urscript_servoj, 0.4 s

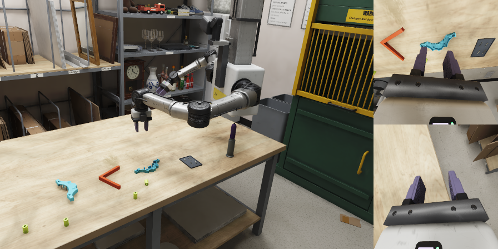R joints 73 116 -106 104 -38 23 -68, 289 -655 135, 71 14 -69, 20 -98 0, 50. L joints 85 29 -85 85 86 -92 -32, 588 132 202, -1 -1 -100, -100 -4 1, 36. Torso joints 296. Base. Camera 863 1519 834, -32 -86 -39, -94 32 7
servoj([1.2790, 2.0282, -1.8514, 1.8092, -0.6618, 0.3969, -1.1821]) # right
rq_move(119) # right
servoj([1.4798, 0.4978, -1.4830, 1.4795, 1.4955, -1.6062, -0.5535]) # left
rq_move(157) # left
set_torso([0.296])
set_base([0.000, 0.000, 0.0000])

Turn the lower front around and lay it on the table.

servoj([1.2801, 2.0277, -1.8515, 1.8082, -0.6614, 0.3972, -1.1824]) # right
servoj([1.3959, 0.5534, -1.5197, 1.3644, 1.4330, -1.5080, -1.3040]) # left
set_base([0.000, 0.000, 0.0004])
